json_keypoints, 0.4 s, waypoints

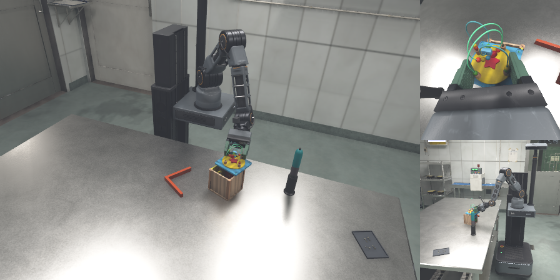R 343 -438 156, 9 -92 -37, -100 -10 0, 67. Base. Camera 568 -1441 872, -27 80 -54, 94 35 5
{"arm": {"points": [332.6, -326.6, 200.3, 386.9, -433.3, 155.8, 300.0, -441.7, 155.6]}, "base": [0.0, 0.0, 0.000]}

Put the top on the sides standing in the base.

{"arm": {"points": [332.4, -326.9, 197.5, 382.0, -434.1, 153.1, 304.5, -441.6, 152.9]}}
